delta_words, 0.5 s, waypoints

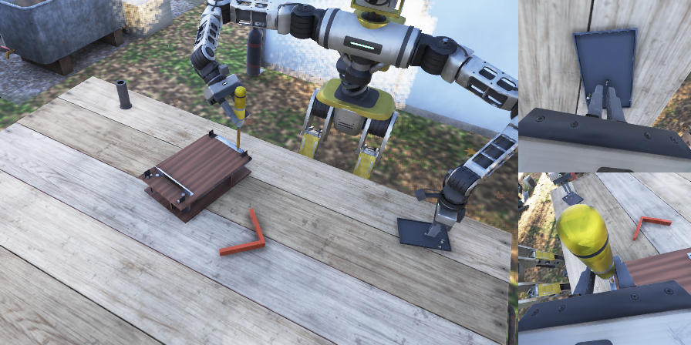R -19 706 967, 57 65 -50, -66 0 -75, 33. L 568 887 691, 0 100 0, 44 0 90, 9. Base. Camera 921, 4 70 71, 100 -6 0

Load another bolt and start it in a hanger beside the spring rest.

R left 1 up 1 near 1 tipaway 0 close 10 L right 0 open 1 B500500500
